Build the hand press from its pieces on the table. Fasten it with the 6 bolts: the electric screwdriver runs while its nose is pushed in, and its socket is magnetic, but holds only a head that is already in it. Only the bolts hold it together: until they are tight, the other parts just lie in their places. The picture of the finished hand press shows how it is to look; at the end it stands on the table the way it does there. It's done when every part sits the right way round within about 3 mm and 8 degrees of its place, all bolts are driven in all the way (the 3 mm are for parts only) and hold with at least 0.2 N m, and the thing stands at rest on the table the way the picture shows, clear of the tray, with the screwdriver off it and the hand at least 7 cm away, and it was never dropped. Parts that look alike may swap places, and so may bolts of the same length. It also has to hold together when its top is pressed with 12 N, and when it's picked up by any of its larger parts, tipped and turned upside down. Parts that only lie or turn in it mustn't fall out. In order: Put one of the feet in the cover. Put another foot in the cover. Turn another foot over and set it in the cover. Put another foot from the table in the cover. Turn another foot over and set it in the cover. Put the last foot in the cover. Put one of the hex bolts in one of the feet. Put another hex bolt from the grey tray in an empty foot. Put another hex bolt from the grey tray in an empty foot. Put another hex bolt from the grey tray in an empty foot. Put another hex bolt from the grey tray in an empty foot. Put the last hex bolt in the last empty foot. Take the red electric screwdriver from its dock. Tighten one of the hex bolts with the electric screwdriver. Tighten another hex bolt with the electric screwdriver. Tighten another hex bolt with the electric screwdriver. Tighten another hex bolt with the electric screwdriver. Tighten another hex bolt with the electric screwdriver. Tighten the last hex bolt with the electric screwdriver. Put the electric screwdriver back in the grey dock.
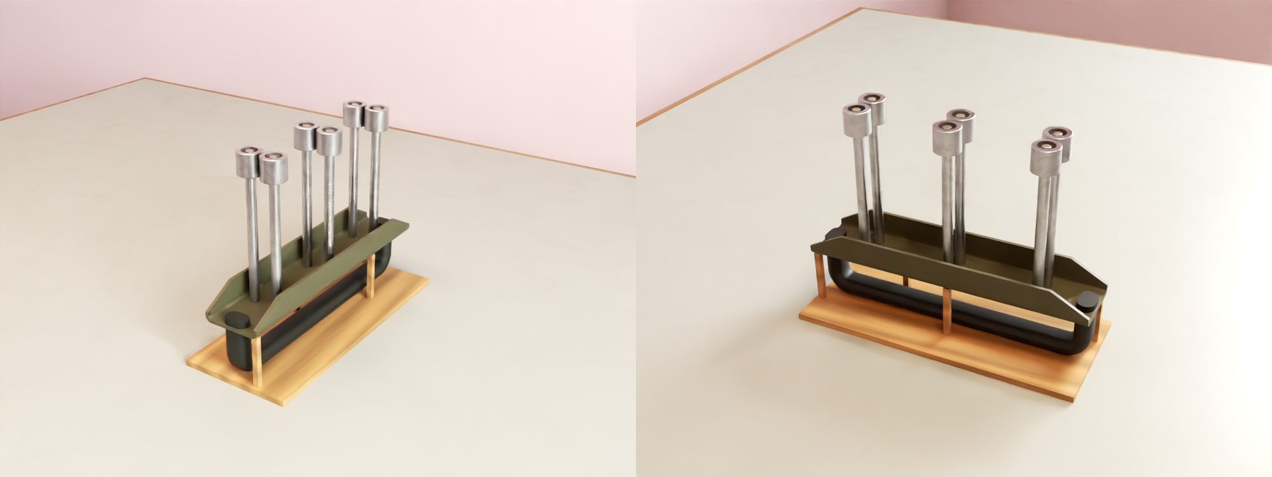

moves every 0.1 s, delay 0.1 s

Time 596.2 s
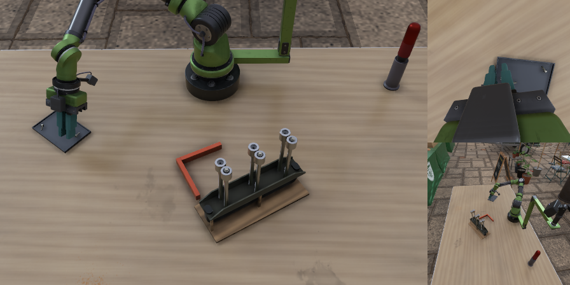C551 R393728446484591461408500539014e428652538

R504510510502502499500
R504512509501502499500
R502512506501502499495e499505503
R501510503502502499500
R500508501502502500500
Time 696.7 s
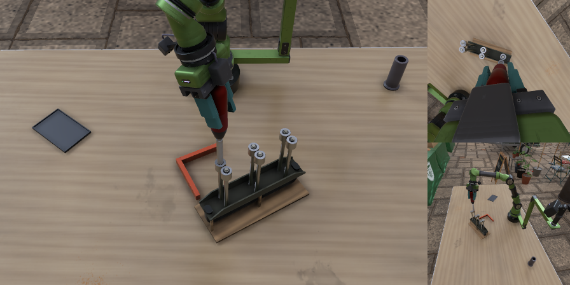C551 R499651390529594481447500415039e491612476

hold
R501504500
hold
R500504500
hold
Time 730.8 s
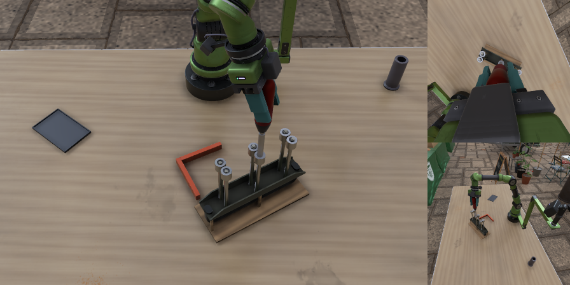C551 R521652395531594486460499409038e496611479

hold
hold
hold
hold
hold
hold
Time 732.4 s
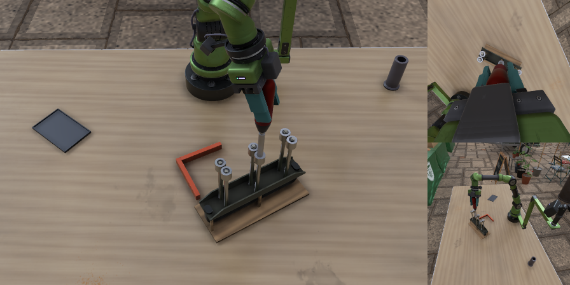C551 R521651395531594486460500408038e496611479

R500495501
R500492501
R499491502
R498492506500497500500
R499493509500496500500
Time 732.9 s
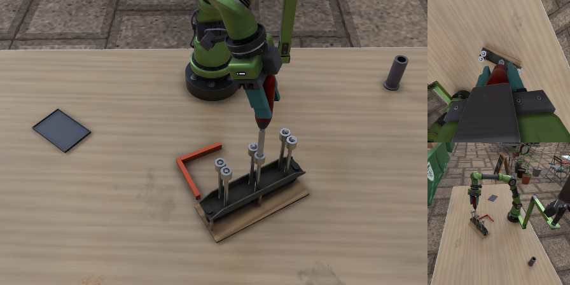C551 R520649395531594486460500408038e496611479

R499496509500496500500
R499499506
R499500503
hold
hold
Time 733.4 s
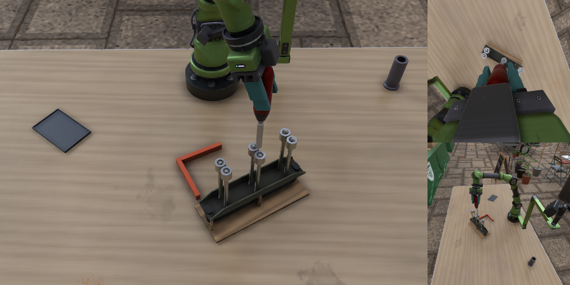C551 R520648399532594488464500407038e496610481

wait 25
R499499500
R497499501
R495500503
R495500503
R495500502
R497501501
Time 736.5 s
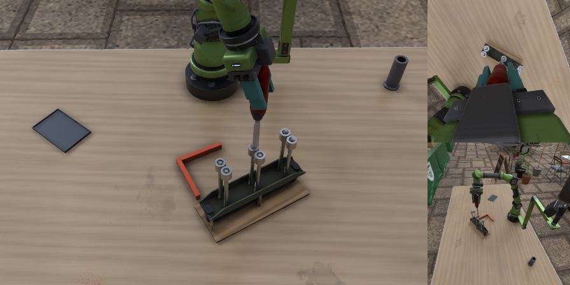C551 R518648399532594488464500407038e495610482

R498501501
R499501501
hold
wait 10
R501499501
hold
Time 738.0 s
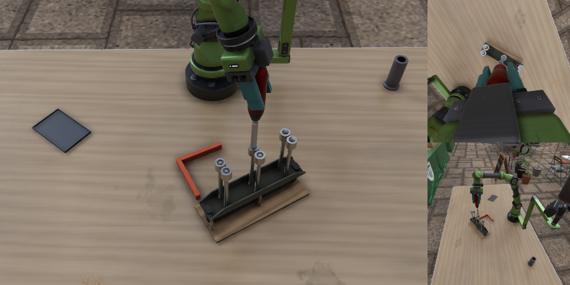C551 R518649400532594488464500407038e495610483

hold
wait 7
R500500500
R499502500
R499503500
R500503500
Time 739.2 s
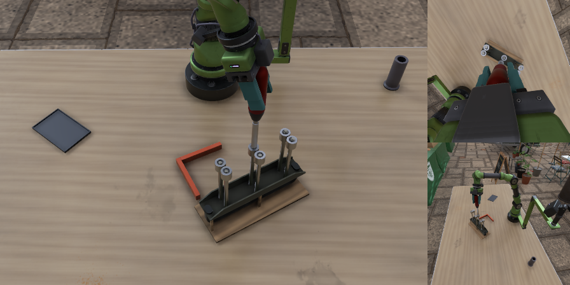C551 R518649400532594488464500407038e495610483

R500503500
hold
hold
hold
hold
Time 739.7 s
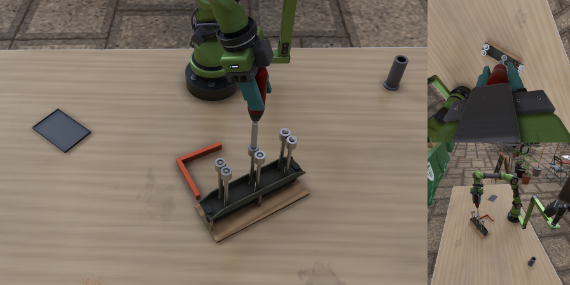C551 R517650400532594488464500407038e495610483

hold
R500503500
R501504500
R501505500
hold
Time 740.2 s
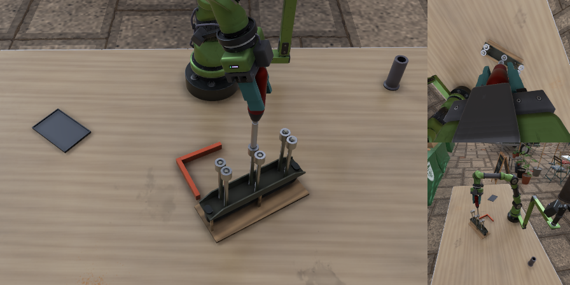C551 R518650400532594488464500407038e495610483

R502504499
R501504499
hold
hold
hold
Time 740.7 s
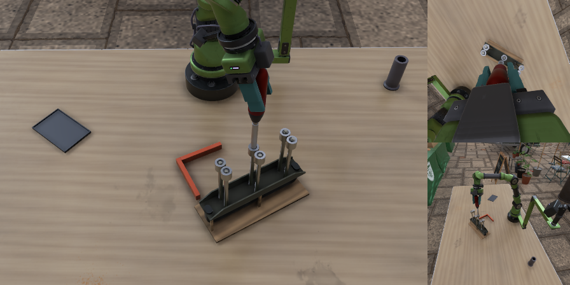C551 R518651400532594488464500407038e495609484

R500500500
hold
hold
R501501500
hold
hold
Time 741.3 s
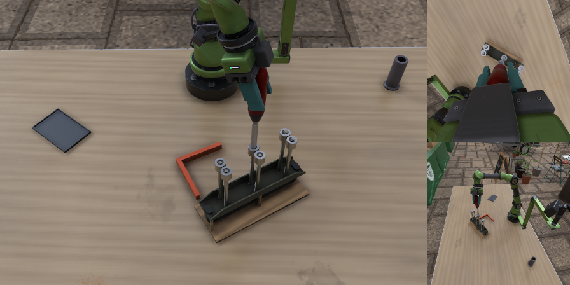C551 R518650400532594488464500407038e495609483

hold
hold
R500502500
R500503500
R500503500
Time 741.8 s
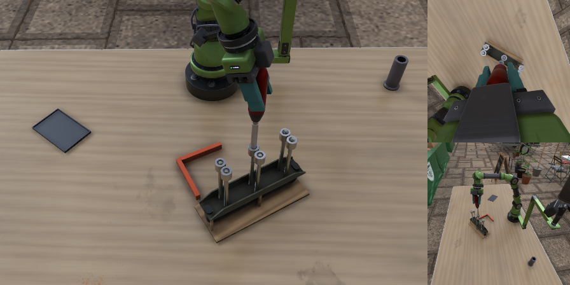C551 R518650400532594488464500407038e495609484

R500503500
R500504500
hold
hold
hold
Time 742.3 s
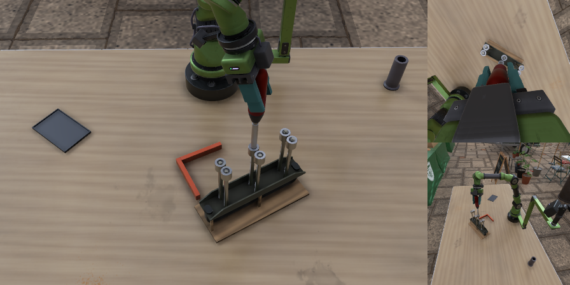C551 R518651400532594488464500407038e495609484

R500503500
R500504500
hold
hold
hold
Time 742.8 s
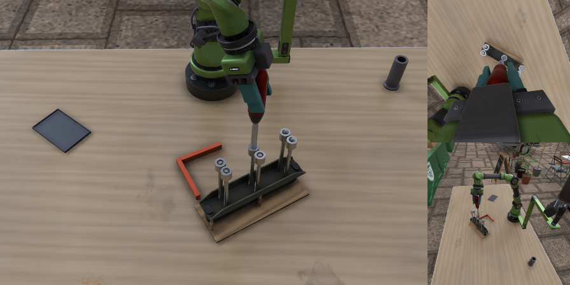C551 R518651400532594488464500407038e495609484

hold
hold
R500503499
hold
hold
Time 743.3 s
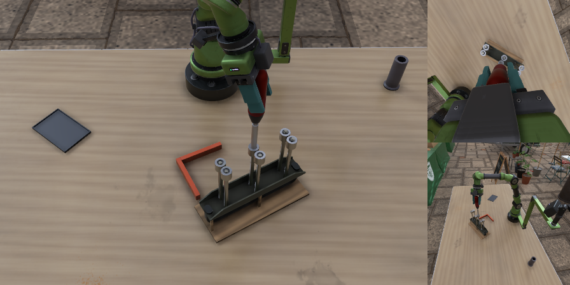C551 R518651400532594488464500407038e495609484

R500504500
hold
R501504500
hold
R501504500
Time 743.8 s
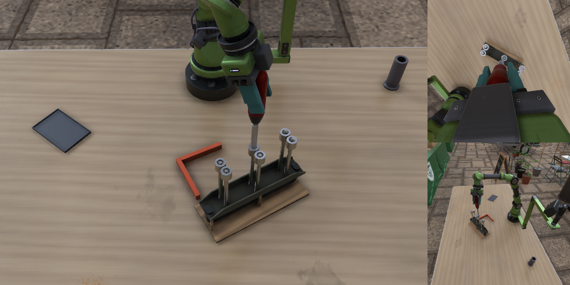C551 R518652400532594488464500407038e495609484

R500504500
R500504500
R500504500
R500505500
hold
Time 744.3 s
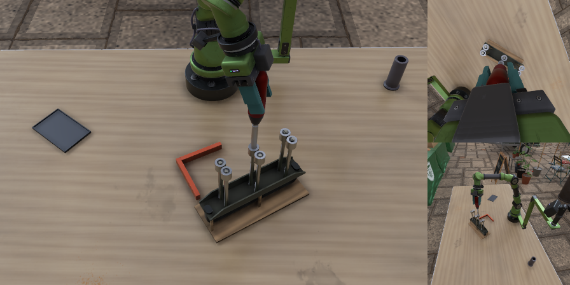C551 R518652400532594488464500407038e495609484

hold
hold
R499504500
hold
hold
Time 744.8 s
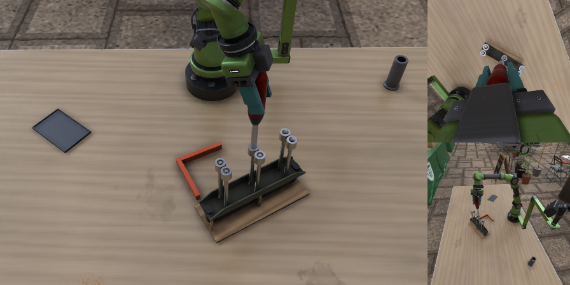C551 R518652400532594488465500407038e495609484

R500504500
hold
hold
hold
hold
hold
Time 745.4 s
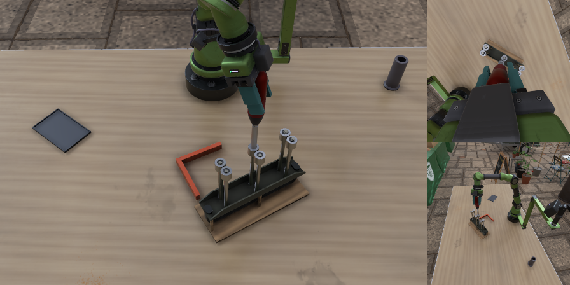C551 R518652400532594487464500407038e495609484

hold
hold
hold
hold
hold
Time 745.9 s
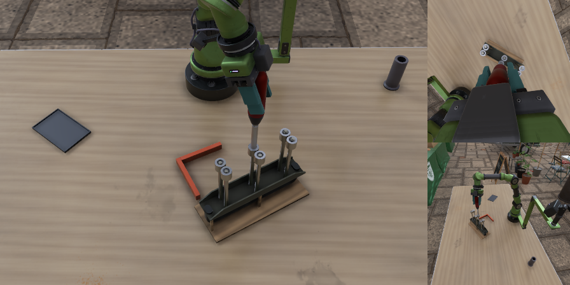C551 R518652400532594487464500407038e495609484

hold
hold
hold
hold
hold
hold
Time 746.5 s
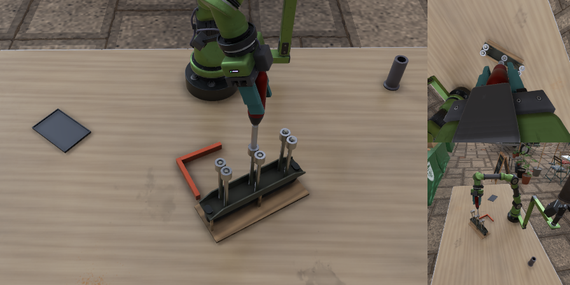C551 R518652400532594487464500407038e495609484

hold
hold
hold
hold
hold
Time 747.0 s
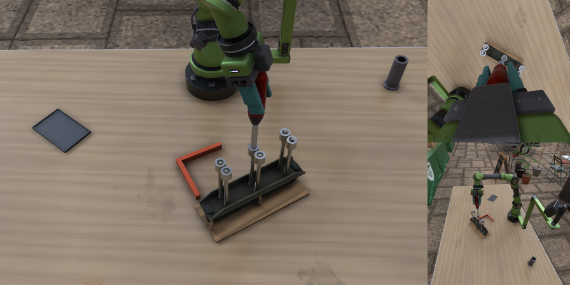C551 R518652400532594487464500407038e495609484

hold
hold
hold
hold
hold
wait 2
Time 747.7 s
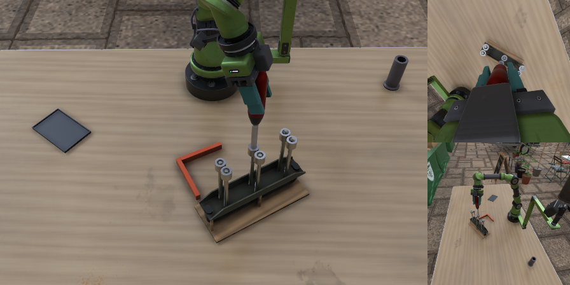C551 R518652400532594487464500407038e495609484

hold
hold
hold
R500503500
R500501500
R500498500
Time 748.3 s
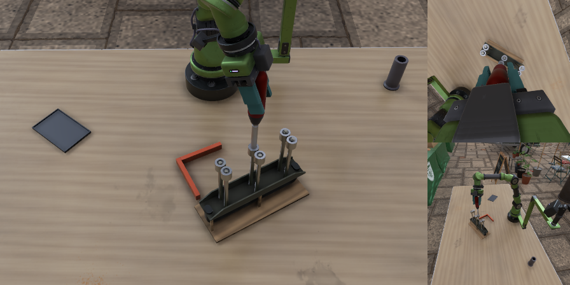C551 R518652400532594488464500407038e495609484

R500496500
R500496500
R500493500
R502491501500499500500
R507493503
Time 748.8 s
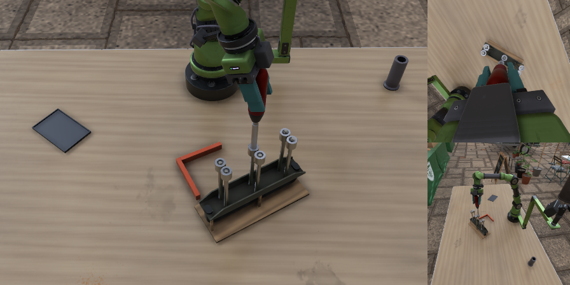C551 R518649401532594488465500406038e495610483

R516496506500498500500
R527495511500494500500
R534495515500492500500
R534496516500492500500
R530498515500493500500
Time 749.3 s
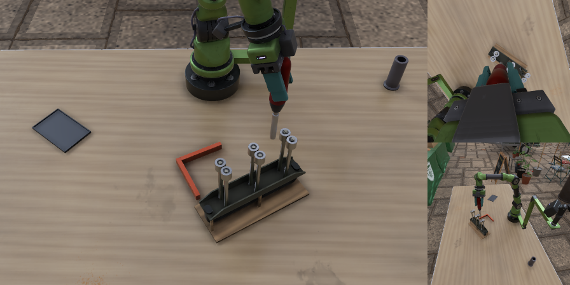C551 R532648406533594491475500403038e497609486

R523498511500495500500
R516498507500497499500
R508499503
hold
R500499500
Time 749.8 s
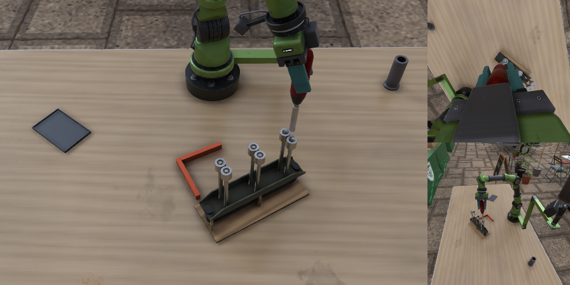C551 R539648410534594493480500402038e498609487

hold
R500499500
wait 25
R499499501
R497500502
R494500502
R494501502
R495501502
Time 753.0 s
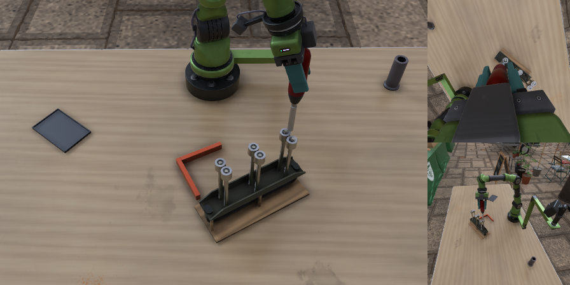C551 R538648411534594493480500402038e498608488

R496501501
R497501500
R498501500
R499501500
hold
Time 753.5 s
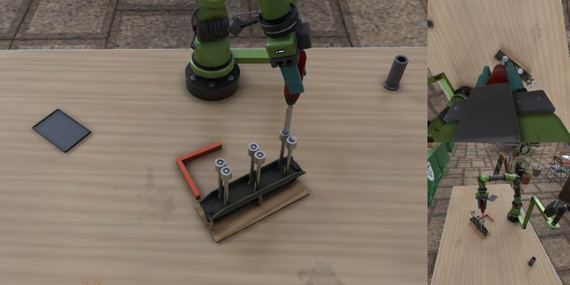C551 R536649411534594493480500402038e497608489

hold
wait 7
R499501500
R499504500
hold
hold
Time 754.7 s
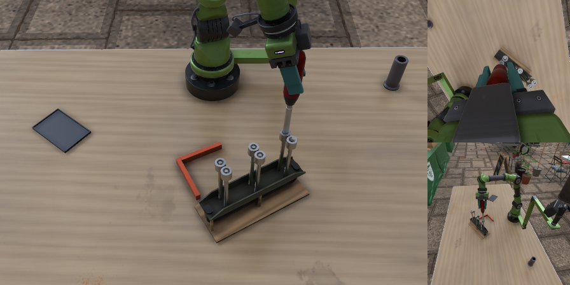C551 R536650411534594493479500402038e497608489

hold
hold
hold
hold
hold
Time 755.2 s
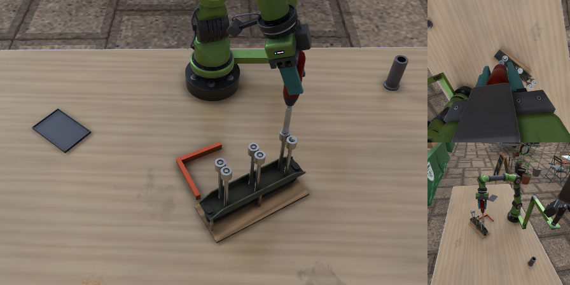C551 R536650411534594493479500402038e497608489

hold
R501504500
R501506500
hold
hold
hold
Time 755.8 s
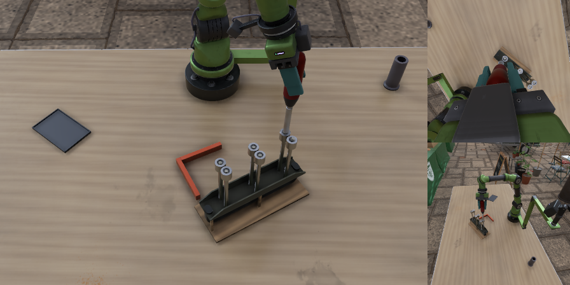C551 R536650411533594492479499402038e497608489

hold
hold
hold
R499502499
R499501500
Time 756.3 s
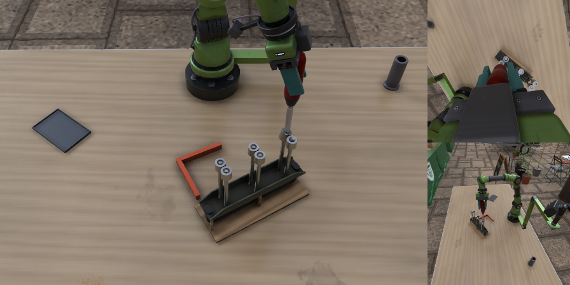C551 R537650411535594494480501402038e497608489

hold
hold
hold
hold
hold
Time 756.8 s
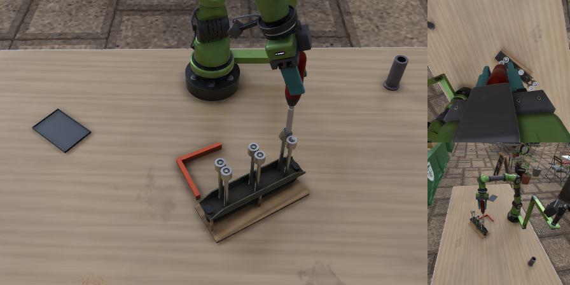C551 R537650411535593493480501402038e497608489

hold
R497501499
R497500499
R497498499
R498497500
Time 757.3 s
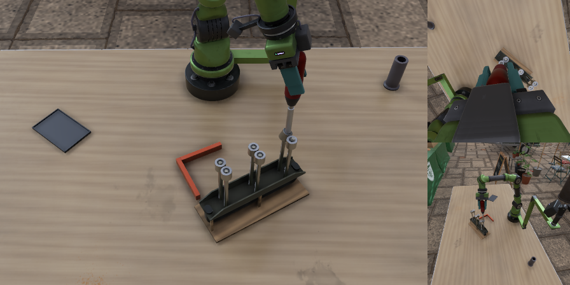C551 R536650411535593493480501402038e497608489

R500495500
R501493500
R500492501
R500492501
R503493500
